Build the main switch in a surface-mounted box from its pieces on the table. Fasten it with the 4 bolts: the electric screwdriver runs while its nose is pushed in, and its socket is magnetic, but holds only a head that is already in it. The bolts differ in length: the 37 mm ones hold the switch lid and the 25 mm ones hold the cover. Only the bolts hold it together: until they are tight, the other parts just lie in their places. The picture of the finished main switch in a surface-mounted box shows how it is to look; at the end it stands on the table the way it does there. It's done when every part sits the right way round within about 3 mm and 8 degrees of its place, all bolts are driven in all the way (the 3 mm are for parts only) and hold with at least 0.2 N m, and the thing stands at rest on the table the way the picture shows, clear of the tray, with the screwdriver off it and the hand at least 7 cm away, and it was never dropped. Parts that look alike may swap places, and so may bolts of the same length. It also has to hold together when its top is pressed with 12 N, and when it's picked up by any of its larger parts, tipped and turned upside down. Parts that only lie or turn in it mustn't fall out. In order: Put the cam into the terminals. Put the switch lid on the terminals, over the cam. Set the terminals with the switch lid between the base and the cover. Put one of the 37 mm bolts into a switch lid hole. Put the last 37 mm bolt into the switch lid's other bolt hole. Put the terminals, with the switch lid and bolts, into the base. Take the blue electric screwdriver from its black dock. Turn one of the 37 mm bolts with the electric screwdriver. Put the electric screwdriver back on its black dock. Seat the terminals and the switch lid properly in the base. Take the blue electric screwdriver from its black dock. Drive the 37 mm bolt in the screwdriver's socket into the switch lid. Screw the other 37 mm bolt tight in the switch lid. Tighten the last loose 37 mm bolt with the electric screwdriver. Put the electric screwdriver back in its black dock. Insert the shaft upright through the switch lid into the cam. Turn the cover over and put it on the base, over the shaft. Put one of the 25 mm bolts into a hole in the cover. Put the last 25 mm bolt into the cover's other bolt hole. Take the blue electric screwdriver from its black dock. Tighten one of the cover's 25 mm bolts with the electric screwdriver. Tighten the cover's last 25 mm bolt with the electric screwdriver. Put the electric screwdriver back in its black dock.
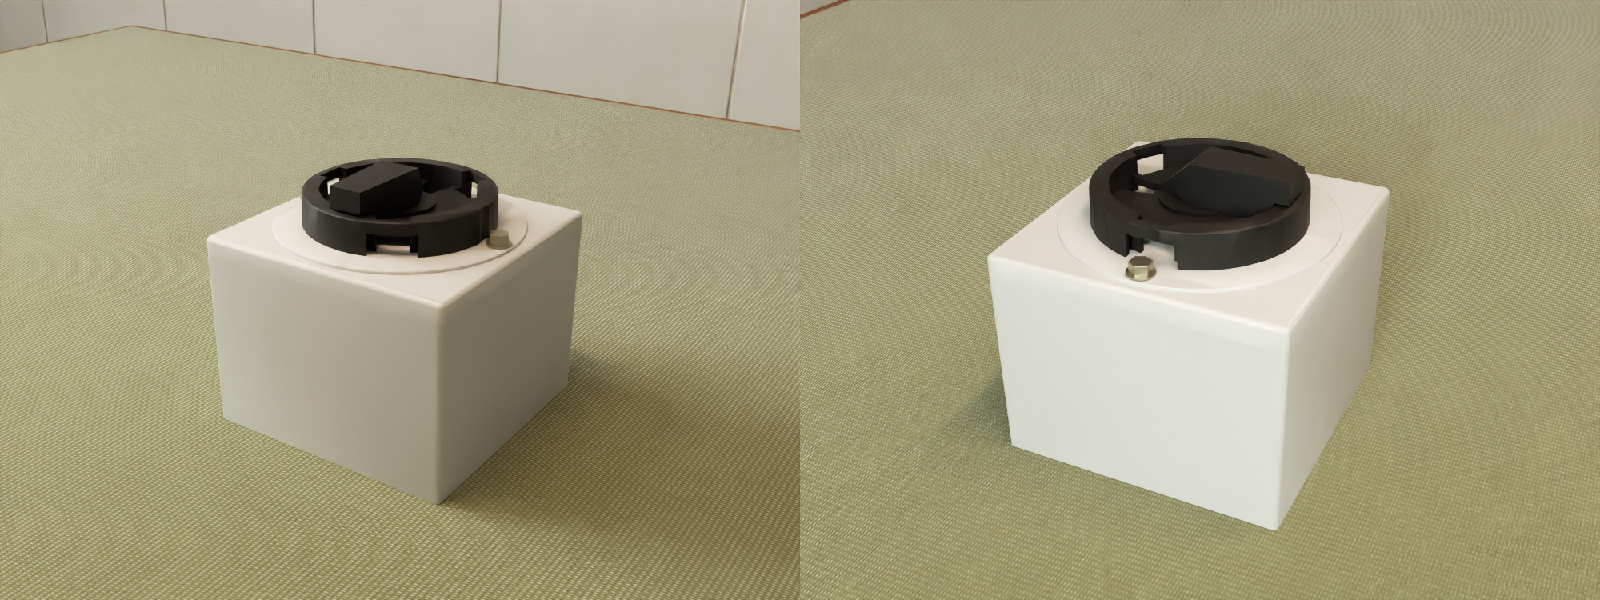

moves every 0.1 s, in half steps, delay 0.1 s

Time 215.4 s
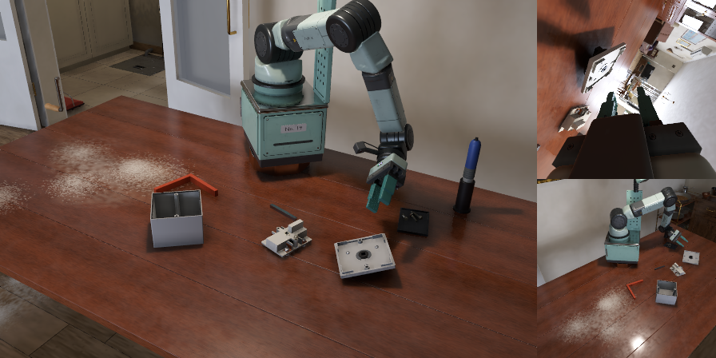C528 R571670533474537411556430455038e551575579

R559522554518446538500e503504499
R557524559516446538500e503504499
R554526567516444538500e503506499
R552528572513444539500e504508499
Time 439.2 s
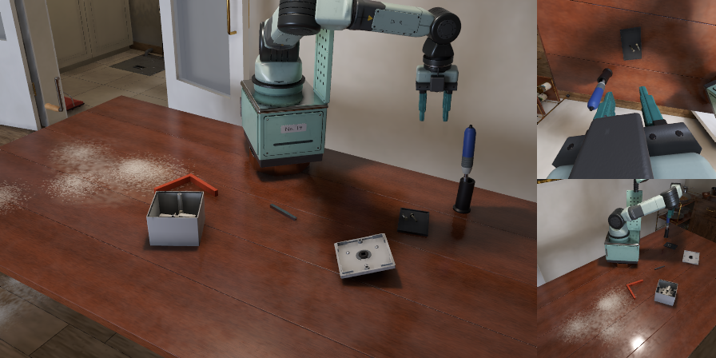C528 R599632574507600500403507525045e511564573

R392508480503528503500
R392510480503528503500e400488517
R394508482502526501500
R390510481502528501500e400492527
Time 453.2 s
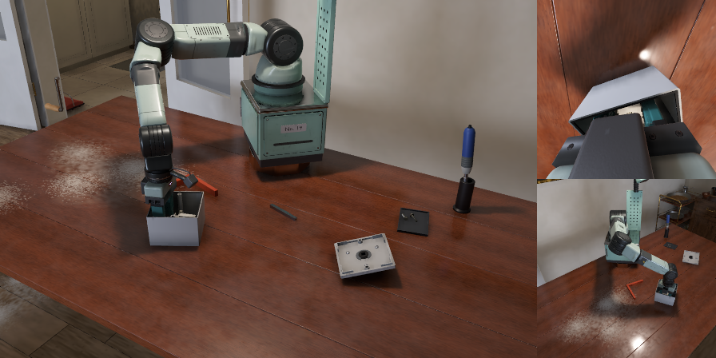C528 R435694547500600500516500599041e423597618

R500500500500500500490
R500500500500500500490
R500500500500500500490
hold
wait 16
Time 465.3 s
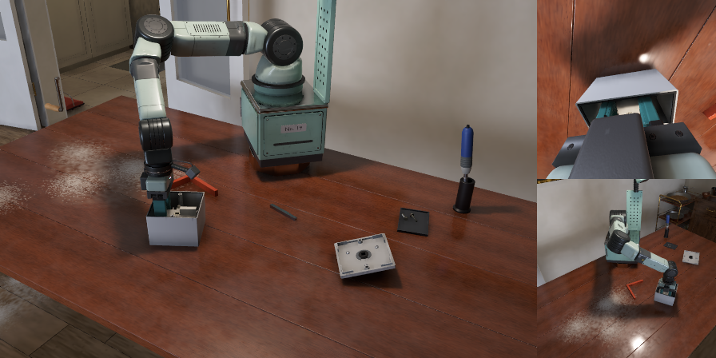C528 R435690546500600499500501600039e423595619

R499504502500504500500
R500506500
R500508500
R502508501
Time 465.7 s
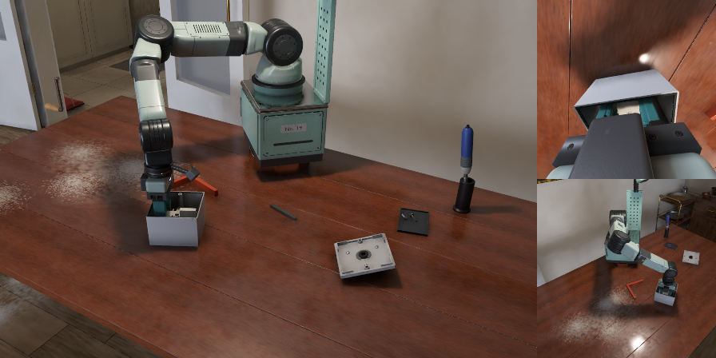C528 R435692546500600499502501600039e423596619

R500508500
R500508500
R500506500
R500506500
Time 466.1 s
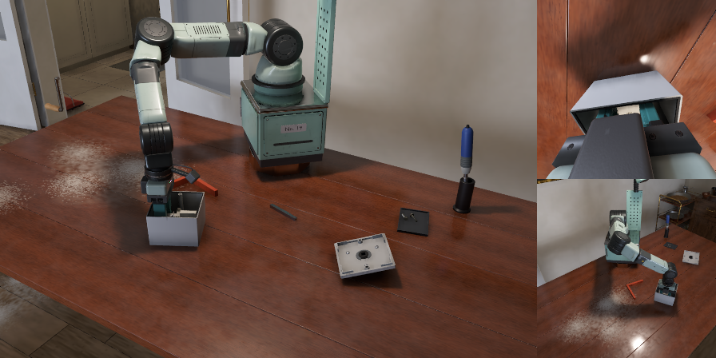C528 R435693547500600499502501600039e423597619

R500506500
R500506500
R500500500
hold
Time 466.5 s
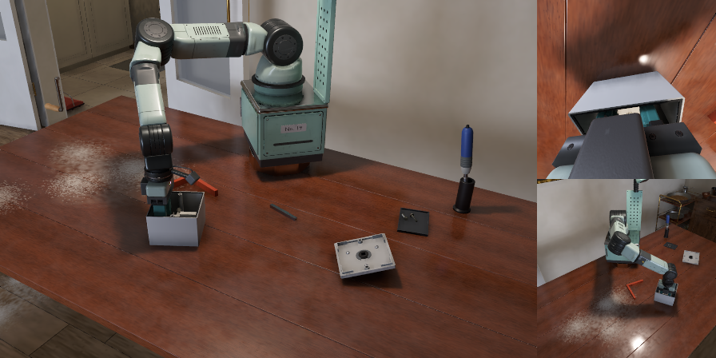C528 R435694547500600499502501600039e423597618

hold
hold
hold
hold
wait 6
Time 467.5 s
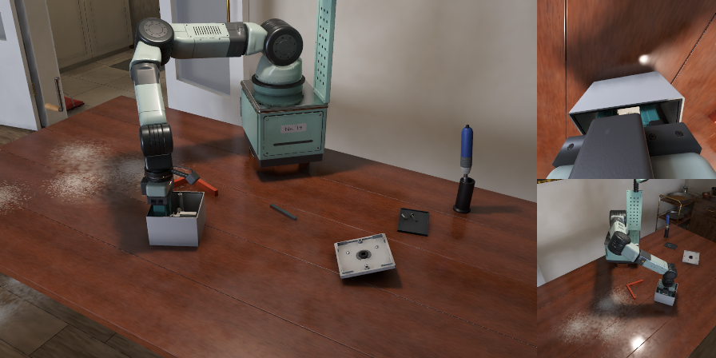C528 R435694547500600499502501600039e423597618

hold
hold
hold
hold
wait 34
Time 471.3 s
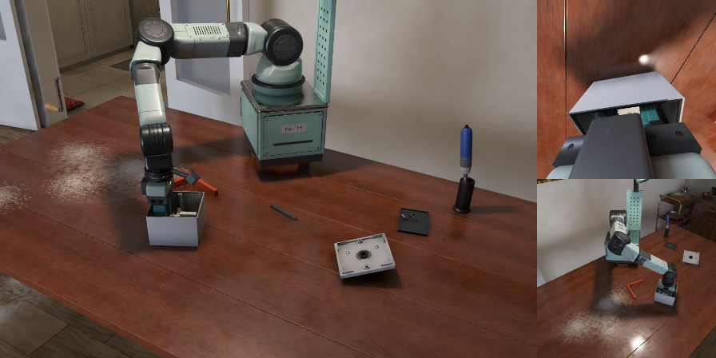C528 R435694547500600499502501600039e423597618

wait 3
R500498500
R502496501
hold
R503496499
hold
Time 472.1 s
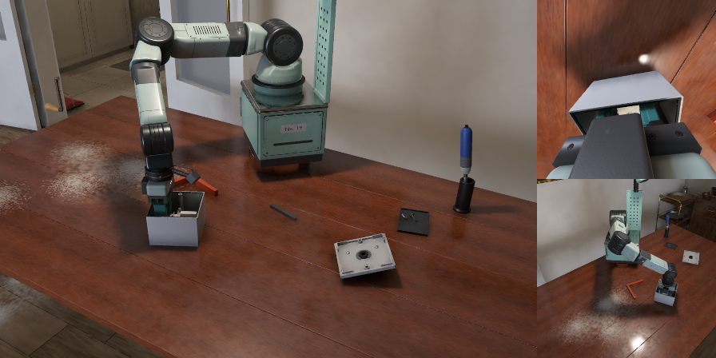C528 R435694547500600499502501600039e423597619

hold
hold
hold
hold
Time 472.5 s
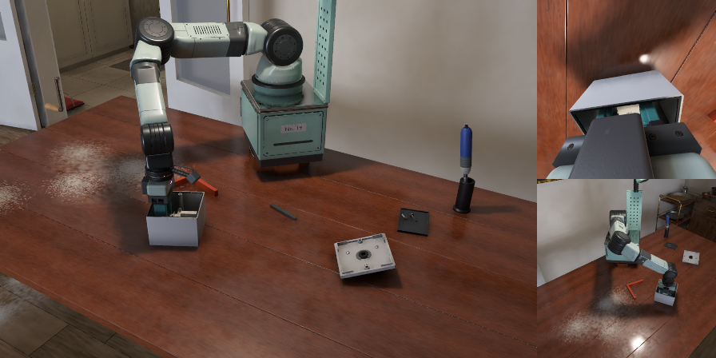C528 R435694546500600499502501600039e423596618

hold
hold
hold
hold
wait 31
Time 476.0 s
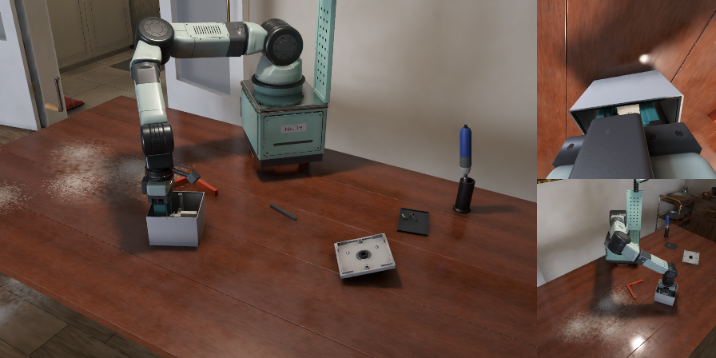C528 R435694546500600499502501600039e423596618

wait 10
R500496500
R498494499
R498494499
R500494500
R500494500
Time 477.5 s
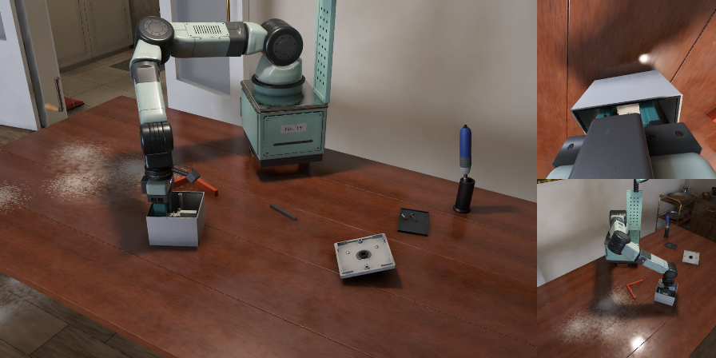C528 R435693546500600499502501600039e423596619

R500494500
hold
hold
hold
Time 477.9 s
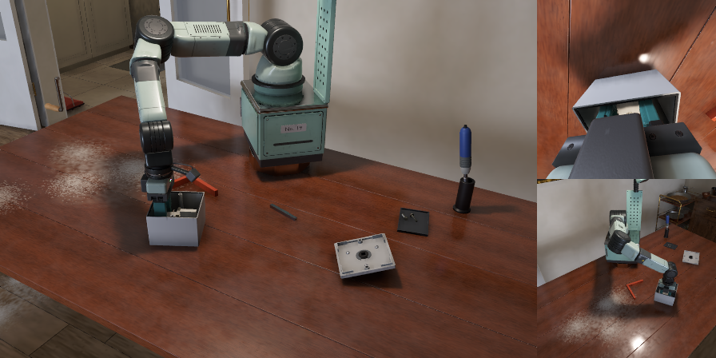C528 R435692546500600499502501600039e423595619

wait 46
R500500500
R500502500
R499506502
R500506500
R500506500
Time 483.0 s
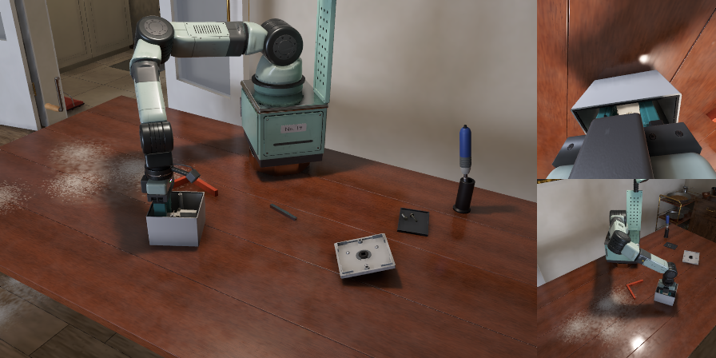C528 R435693547500600499502501600039e423596619

hold
hold
hold
hold
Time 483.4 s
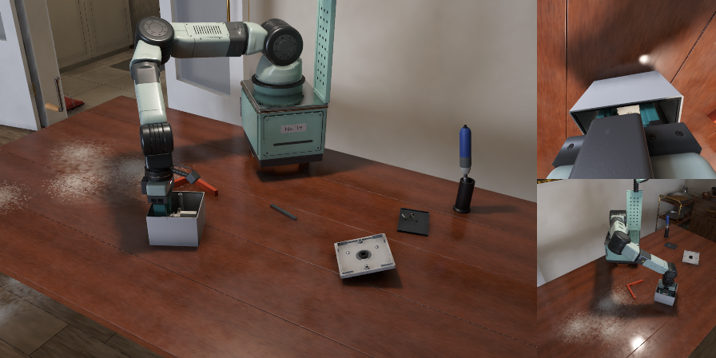C528 R435694547500600499502501600039e423596618

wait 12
R503500499
R504500499
hold
R502498501
hold
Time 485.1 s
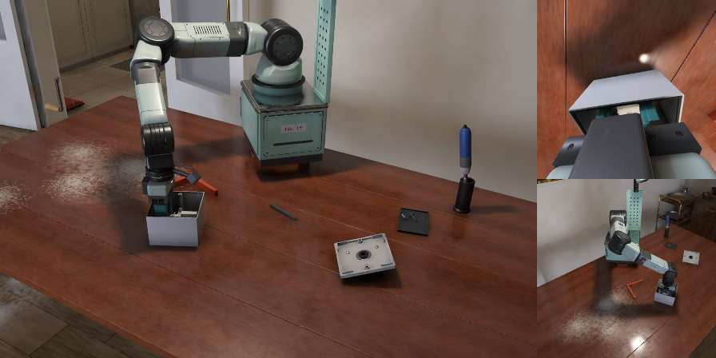C528 R436694546500600499502501600039e423596618

hold
hold
hold
hold
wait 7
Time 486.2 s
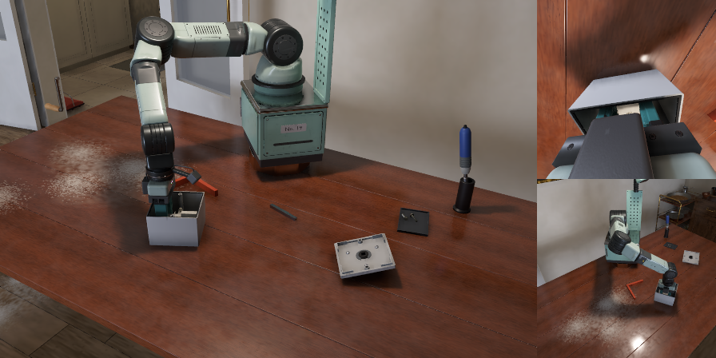C528 R436694547500600499502501600039e423596618

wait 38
R498498499
hold
R497498501
hold
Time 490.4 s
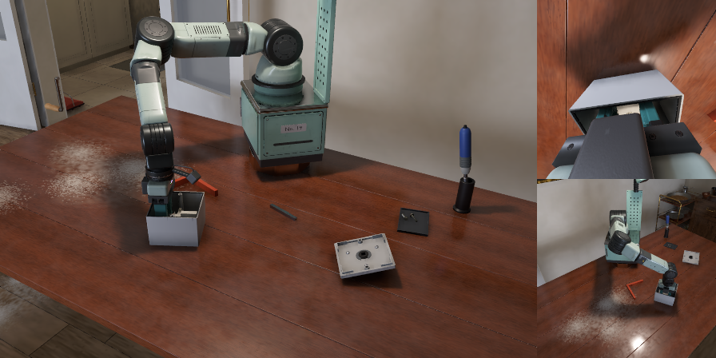C528 R435694546500600499502501600039e423596618

hold
R500500500
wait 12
R500500500
R501502498
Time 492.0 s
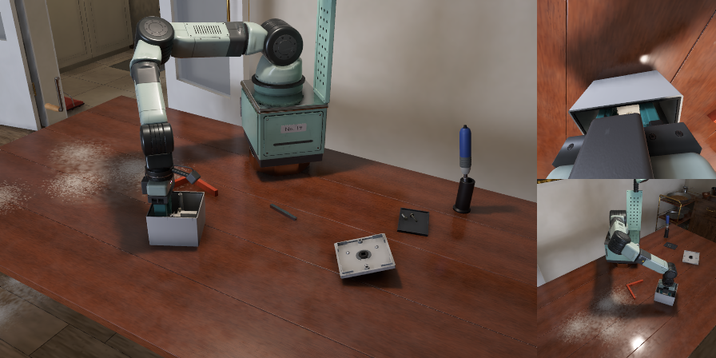C528 R435694547500600499502501600039e423596618

hold
R500502500
R499502502
R499504502
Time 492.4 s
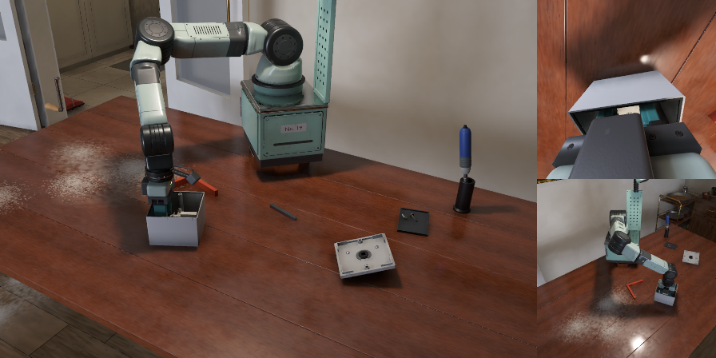C528 R435694547500600499502501600039e423596618

hold
R500500500
hold
hold
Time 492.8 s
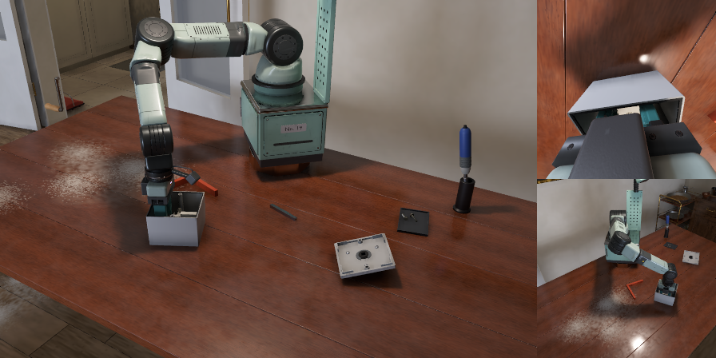C528 R435694547500600499502501600039e423596618

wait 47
R500500500500500500515
R500500500500500500505
hold
hold
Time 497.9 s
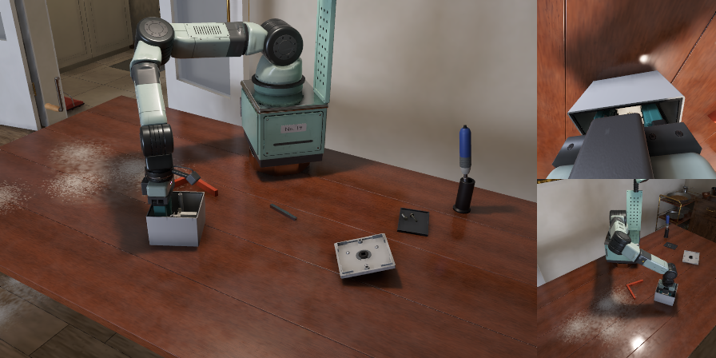C528 R435694547500600499502501600044e423596618

hold
hold
hold
hold
hold
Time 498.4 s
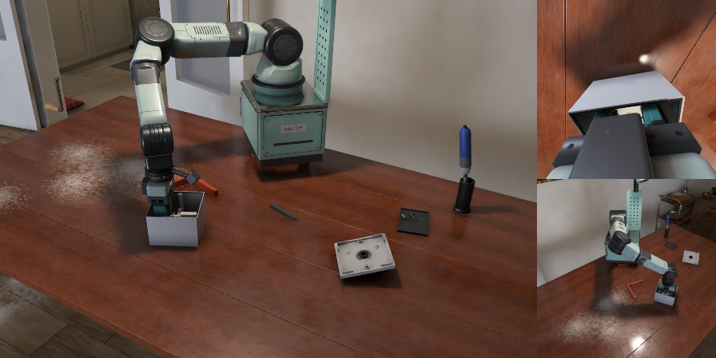C528 R435694547500600499502501600044e423596618

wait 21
R500484500
R500460500
R500440500
R500434500e502460513
R503432499
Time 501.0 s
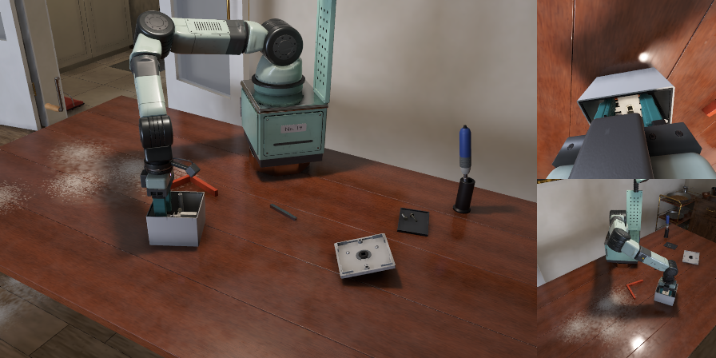C528 R435687547500600499502501600044e424591619

R508430501500498500508
R524428504500492500500e506456513
R544424508500488500500
R564428511501482498500
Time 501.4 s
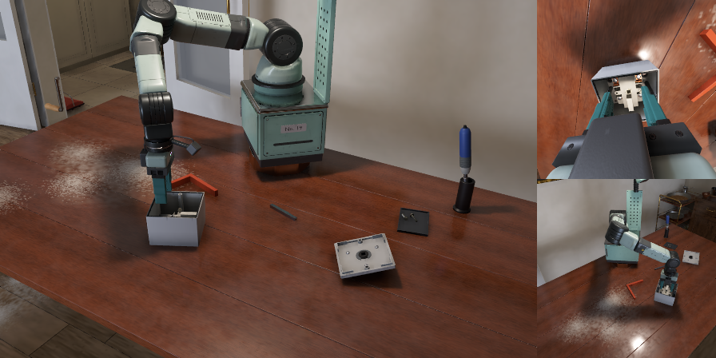C528 R439670547500600498498502600052e425579623

R578434514501476498500e513456505
R590444516501472498500
R596452518501470498500
R600458517501472498500e519468488
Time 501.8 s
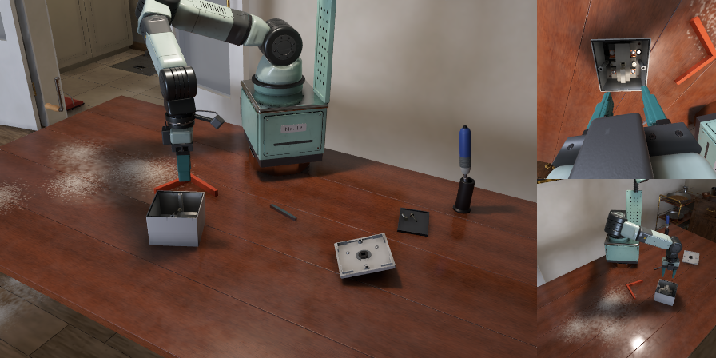C528 R453659549500600498484502599052e427572623

R600460517501474498500
R601464520501474498500e520476480
R599468519501474498500
R599470519501476498500e526480471
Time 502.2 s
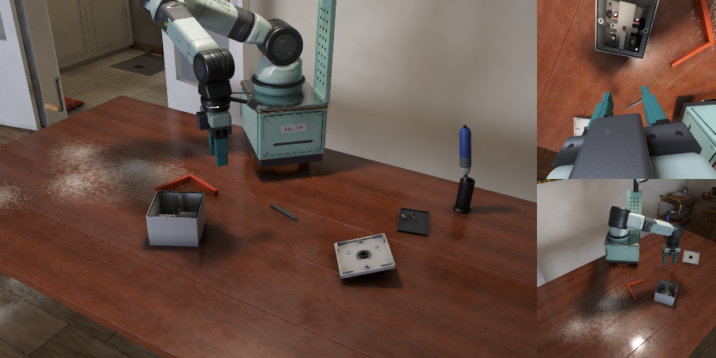C528 R476649554502600499462502593052e433564619

R606470520501476498500
R604472519501476498500e533482461
R605474517501476498500
R602476518499476497500e540488455
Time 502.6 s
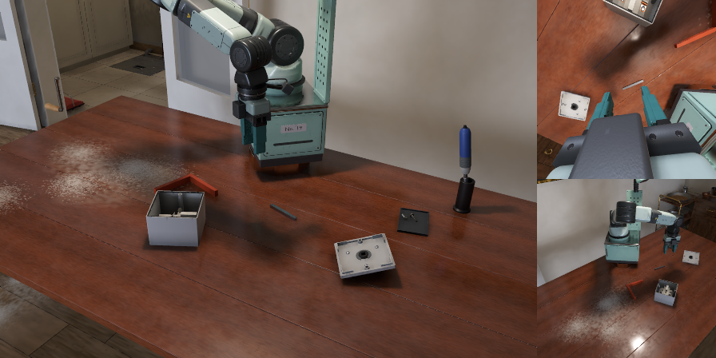C528 R498643557503600499447502585052e441560610

R605476517499476497500
R602478518501476498500e548490451
R605478517501476498500
R604480519499476497500e559492449
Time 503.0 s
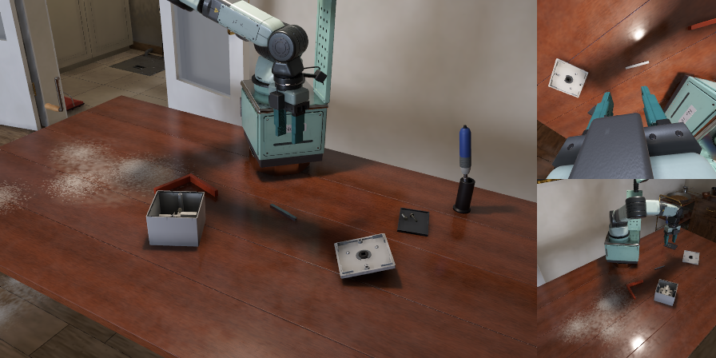C528 R519638561504600499433503574052e451557600

R604480519499478497500
R602482518499478497500e567496450
R606482518501476498500
R608484518501476498500e580502450
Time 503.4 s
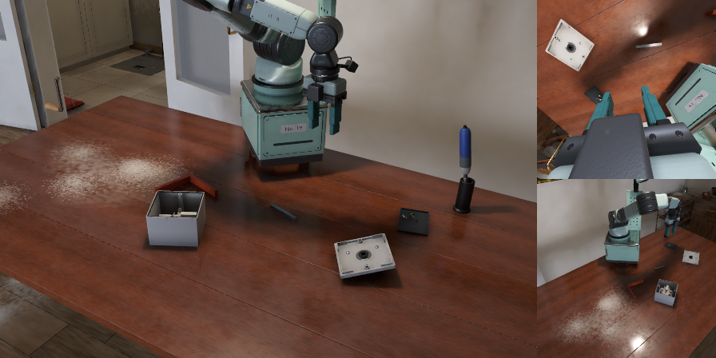C528 R538635564505600499423504563052e462555592

R606484520499476497500
R604486519499476497500e583504460
R606486520499476497500
R608486520499476497500e591508467
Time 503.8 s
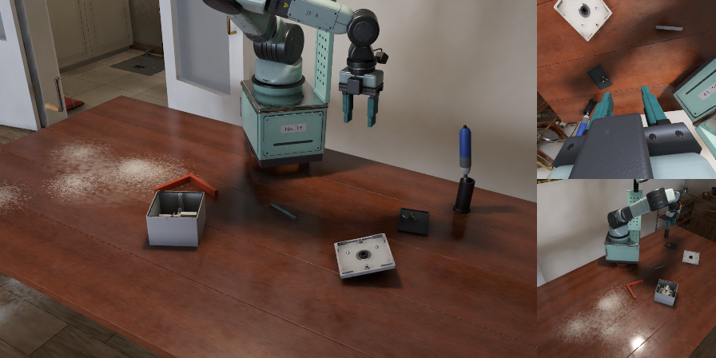C528 R564631568506600500412505547052e484555581

R604486519499476497500
R604488519499476497500e592514476
R608490520498476499500
R605492521498474499500e599518485
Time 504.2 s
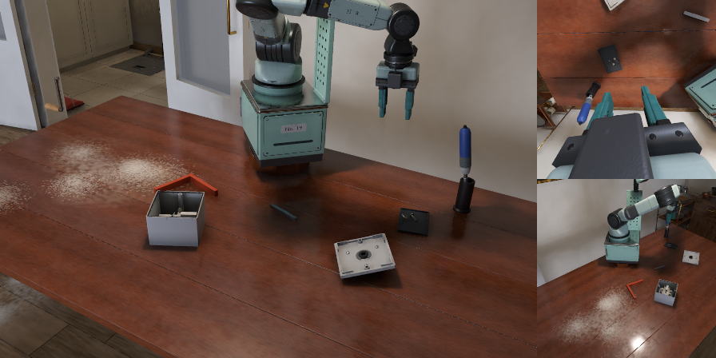C528 R586628572507600500405506531052e504558576

R608494520497472497500
R606496518497472497500e598526495
R608496518497472497500
R606502520499472497500e600530507
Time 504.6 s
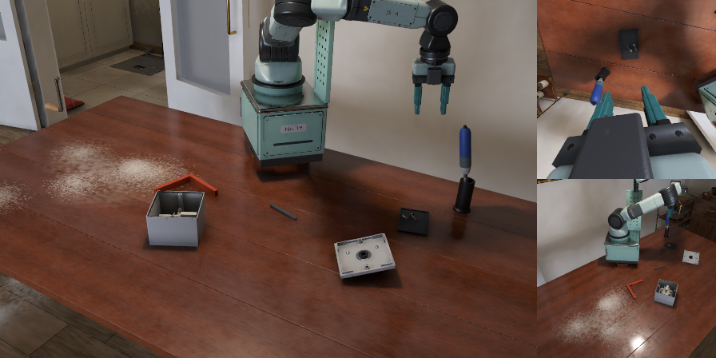C528 R608627576508600500401508511052e525563575

R602506518497472497500
R586512516497478497500
R564514513499486497500e560526511
R536512507
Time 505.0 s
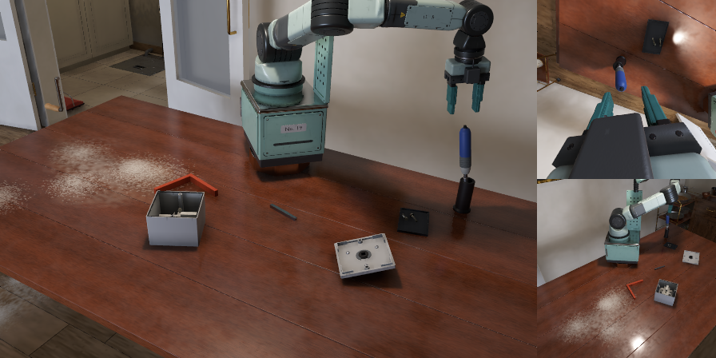C528 R627629580509600501401509494052e542568578

R515506501498498499500
hold
R500500500
hold
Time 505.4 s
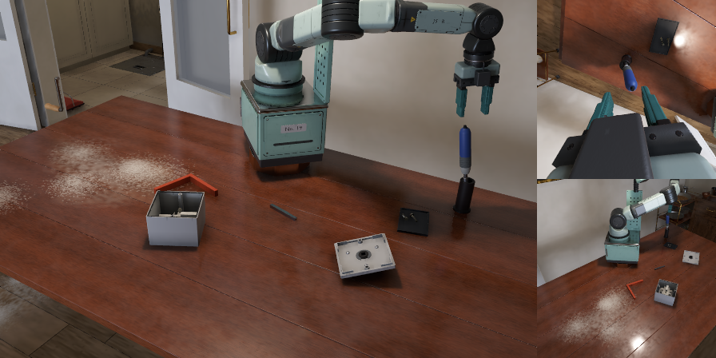C528 R631630580509600500401509492052e544569578

hold
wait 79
R497510503499500497500
R491524507495500492500
R488532509493500491500
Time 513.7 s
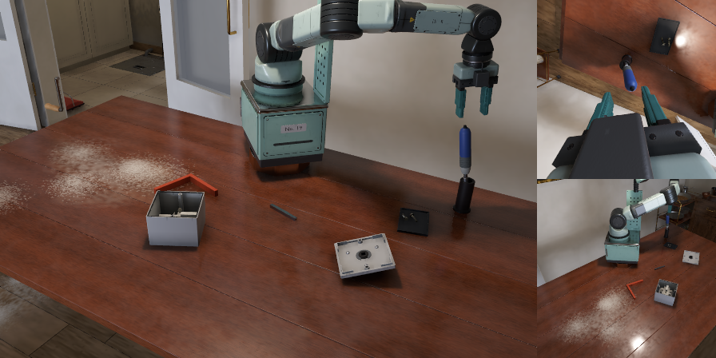C528 R630632581512599498401512492052e542569577

R488536510493500491500
R493542506494500493500e485512488
R501548503496500494500
R507550498
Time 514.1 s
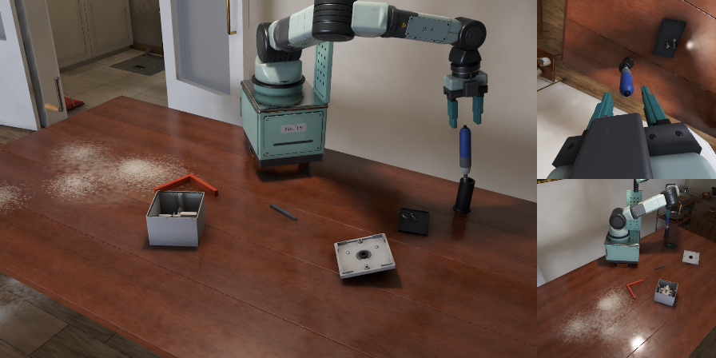C528 R629639582516598494402516491052e539570576

R509552499
R510550497
R508550496e513532494
R508546496
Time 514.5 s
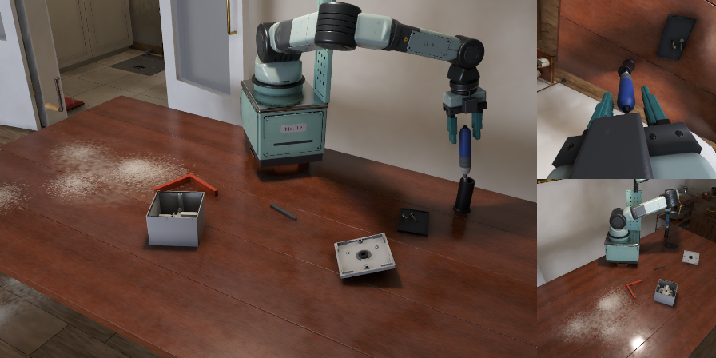C528 R631651582517598494402517491052e542576574

R507544498
R505528498
hold
R500502500
